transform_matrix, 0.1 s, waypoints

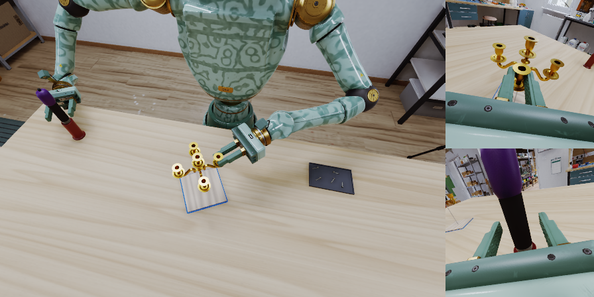R 427 -542 126, 87 50 1, 50 -87 0, 62. L 508 55 164, 64 -75 -18, -76 -65 -3, 17. Base. Camera 827 131 690, -56 -12 -82, -21 98 0
right matrix: -0.005 0.499 0.867 0.427 -0.002 -0.867 0.499 -0.542 1.000 0.001 0.006 0.126; gripper: 0.062
left matrix: 0.092 -0.762 0.641 0.508 -0.159 -0.647 -0.746 0.055 0.983 -0.033 -0.181 0.164; gripper: 0.017
base: 0.000 0.000 0.000

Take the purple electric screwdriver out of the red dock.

right matrix: 0.003 0.501 0.865 0.433 0.001 -0.865 0.501 -0.539 1.000 -0.001 -0.003 0.126
left matrix: 0.099 -0.762 0.640 0.508 -0.149 -0.648 -0.747 0.055 0.984 -0.021 -0.178 0.164; gripper: 0.015
